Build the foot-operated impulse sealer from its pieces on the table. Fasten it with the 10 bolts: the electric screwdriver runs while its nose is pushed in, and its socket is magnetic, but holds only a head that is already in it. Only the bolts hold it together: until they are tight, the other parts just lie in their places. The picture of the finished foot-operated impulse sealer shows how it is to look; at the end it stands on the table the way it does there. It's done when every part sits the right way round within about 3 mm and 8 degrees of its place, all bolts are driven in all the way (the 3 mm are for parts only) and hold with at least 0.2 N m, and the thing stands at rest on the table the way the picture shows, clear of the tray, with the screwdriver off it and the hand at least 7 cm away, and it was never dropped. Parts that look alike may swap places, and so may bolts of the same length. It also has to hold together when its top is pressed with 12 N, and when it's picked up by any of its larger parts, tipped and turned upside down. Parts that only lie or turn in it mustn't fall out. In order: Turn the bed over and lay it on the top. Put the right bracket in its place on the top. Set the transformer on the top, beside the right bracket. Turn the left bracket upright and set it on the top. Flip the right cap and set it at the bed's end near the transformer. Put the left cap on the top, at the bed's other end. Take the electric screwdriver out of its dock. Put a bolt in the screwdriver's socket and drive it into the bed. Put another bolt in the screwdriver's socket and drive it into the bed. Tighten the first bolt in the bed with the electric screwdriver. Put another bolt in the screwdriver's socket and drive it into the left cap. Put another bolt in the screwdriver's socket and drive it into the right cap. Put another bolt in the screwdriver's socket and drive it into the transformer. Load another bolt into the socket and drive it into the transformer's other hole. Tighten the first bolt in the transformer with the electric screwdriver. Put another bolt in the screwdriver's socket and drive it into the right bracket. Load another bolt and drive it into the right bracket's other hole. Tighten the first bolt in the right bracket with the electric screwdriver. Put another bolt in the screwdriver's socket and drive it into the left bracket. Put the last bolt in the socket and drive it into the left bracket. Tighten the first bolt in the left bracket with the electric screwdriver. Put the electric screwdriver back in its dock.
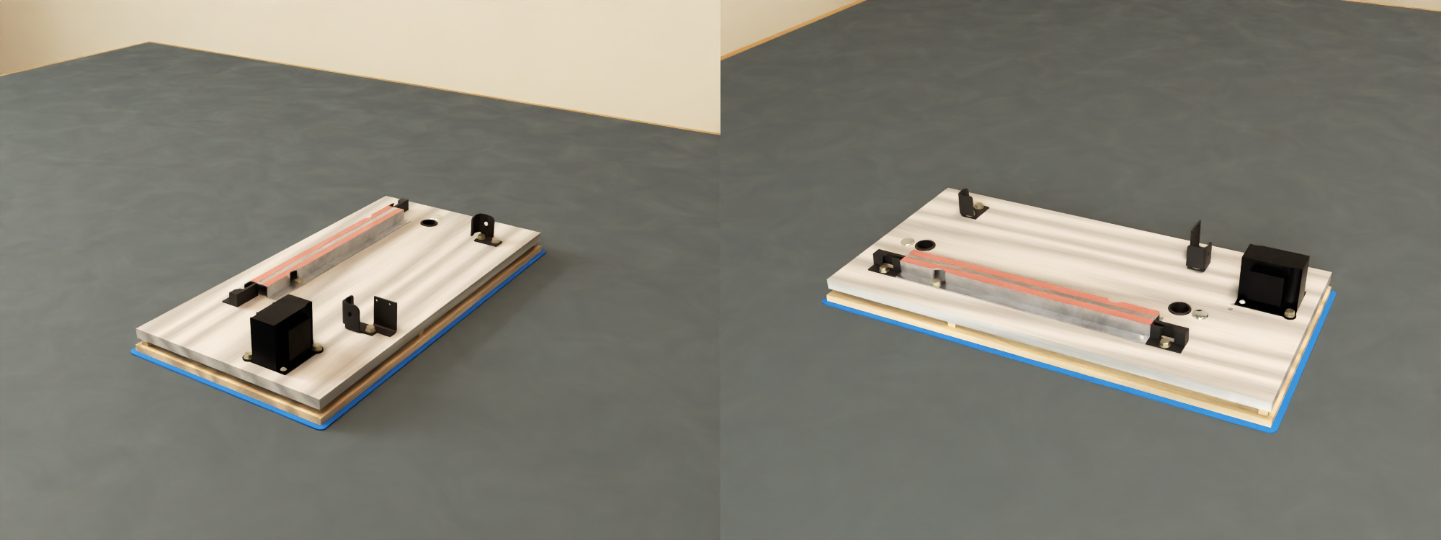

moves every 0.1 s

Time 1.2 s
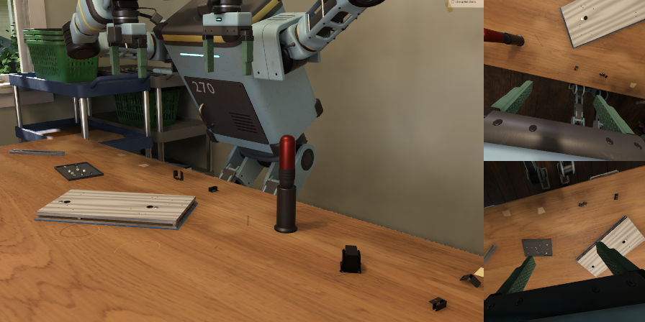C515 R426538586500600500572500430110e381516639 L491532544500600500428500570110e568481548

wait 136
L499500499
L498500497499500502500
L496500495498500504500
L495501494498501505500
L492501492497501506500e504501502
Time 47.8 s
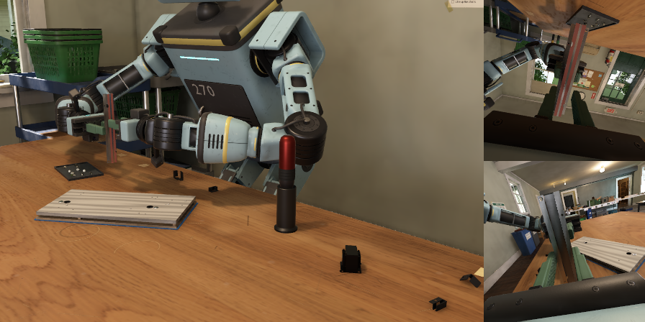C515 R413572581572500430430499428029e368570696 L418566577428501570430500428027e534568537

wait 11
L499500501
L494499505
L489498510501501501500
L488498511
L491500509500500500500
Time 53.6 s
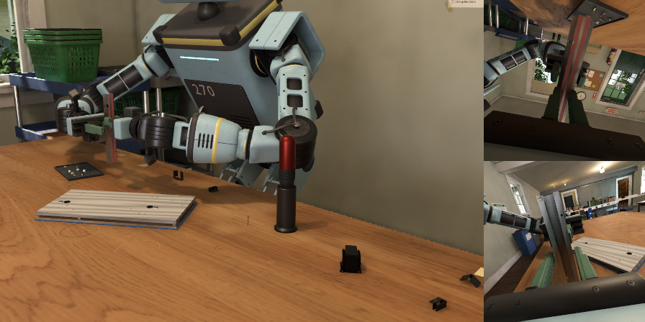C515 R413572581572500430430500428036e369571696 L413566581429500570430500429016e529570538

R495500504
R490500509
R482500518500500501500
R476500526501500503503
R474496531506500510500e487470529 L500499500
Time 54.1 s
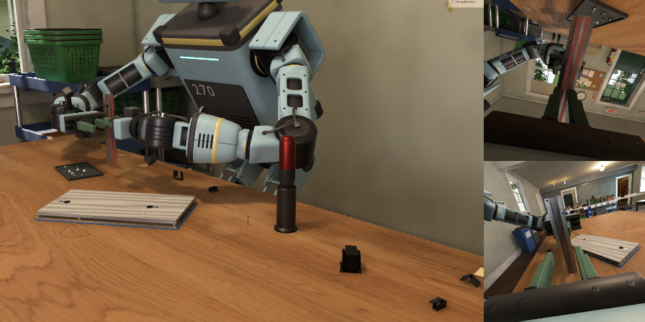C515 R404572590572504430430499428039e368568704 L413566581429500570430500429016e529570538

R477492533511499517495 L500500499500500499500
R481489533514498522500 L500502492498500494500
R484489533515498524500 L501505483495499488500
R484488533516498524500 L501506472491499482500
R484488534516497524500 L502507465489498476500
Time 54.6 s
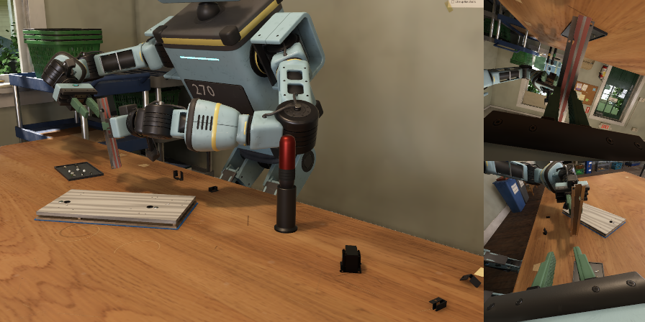C515 R394566608562550440435490425033e360543718 L413568572430521568432508428016e529561533

R483488534516496524500 L502508460488497474500
R483487535517495523497 L501509458487496473500
R483486536518495523500e499474503 L502510458486495473500
R482486537517495523500 L502512459486494474500
R481486537518494523500 L503516459486493475500
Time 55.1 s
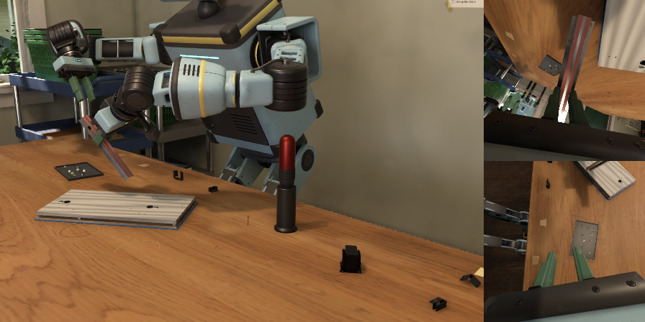C515 R384558628535587465446488417030e360528722 L414573550447567552446520418016e522537527

R481486537519493522500 L503521459486492475500
R481485535519493521500 L504522458485491476500
R482485534518494519500 L505524459484491476500
R486487528515495515500 L504524458483491477500
R490491519511496511500 L502525457483491478500
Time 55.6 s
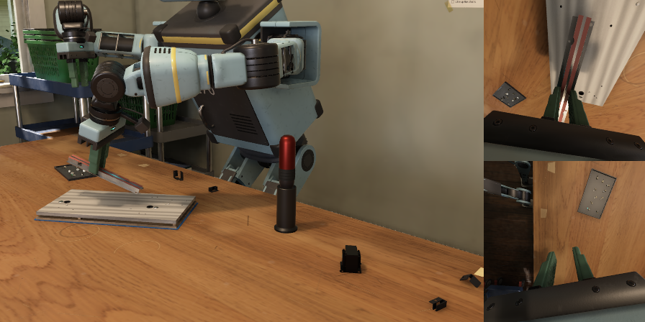C515 R375551645504600496457498410030e359521720 L417586527477595521469514406016e507527529

R495496510507497506500 L502524457483490479500
L503522460483491481500
L502520474488494488500
L500520489494497494500
L500514498
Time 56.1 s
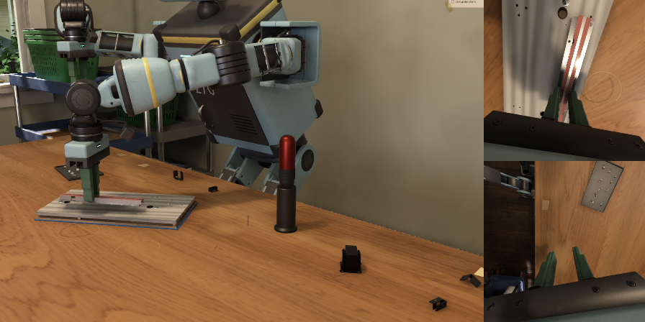C515 R374550647501600500459500409030e359520718 L418596512500600500483500401016e491527535

hold
L500501501
hold
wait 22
L500501500
L500505500500500499500
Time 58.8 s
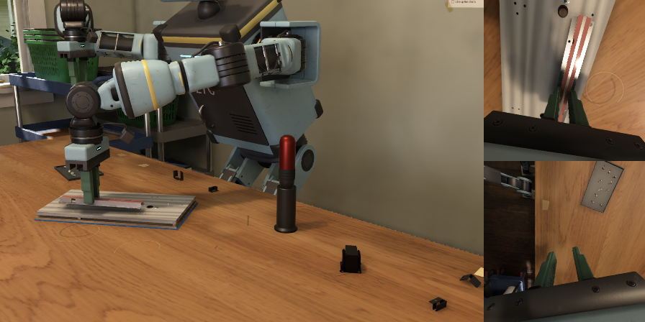C515 R374550647501600500459500409030e359520718 L418597512500600500483500401016e490528535

L500508500501501498500
L499507500
L499505501
L500503501
L501502500
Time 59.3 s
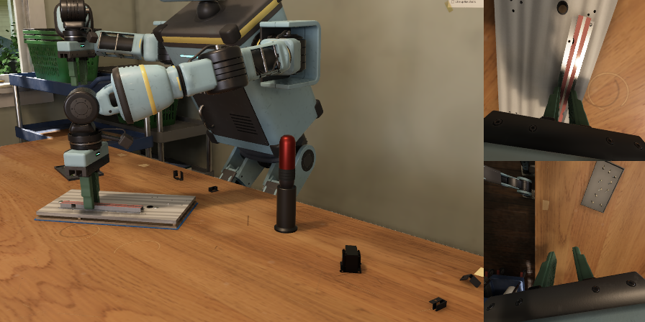C515 R374550647501600500459500409030e359520718 L418600512501600501482501402016e489530536

L500502500
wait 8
L500501500
L500502500
hold
hold
hold
hold
Le501505499
Re501496501
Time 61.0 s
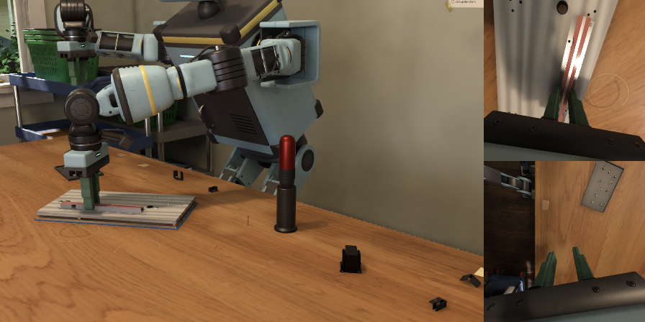C515 R374550647501600500459500409030e359521718 L418600512501600501482501402016e489531536

hold
hold
hold
hold
hold
L500502500500500500515
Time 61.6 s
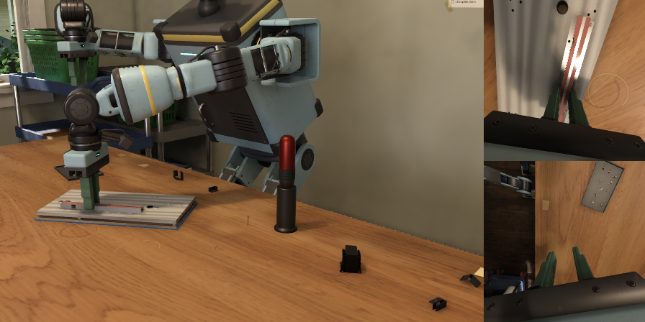C515 R374550647501600500459500409030e359519719 L418600512501600501482501402016e488530537

L500502500500500500508
hold
R500499500
hold
R500500500
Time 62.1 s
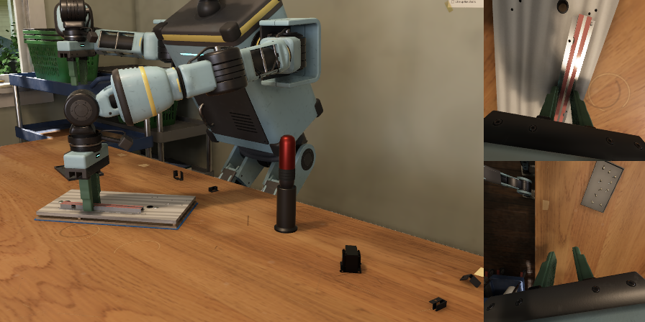C515 R374550647501600500459500409030e359519719 L418601512501600501482501402024e488530537

L500498500
L500493500500500500504
L500488500500500500505
L500486500
L500488501
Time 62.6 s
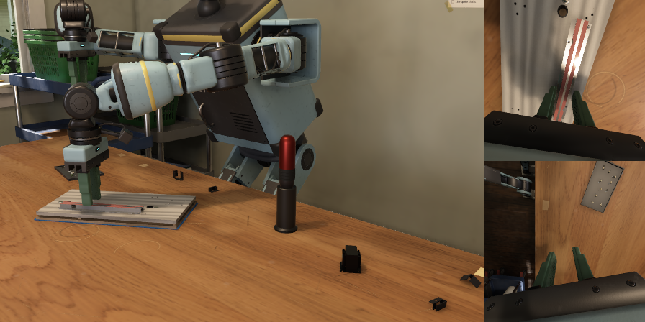C515 R374550647501600500459500409030e359519719 L418597512501600501483501402029e489528536

L499493501
hold
hold
hold
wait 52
L501493501
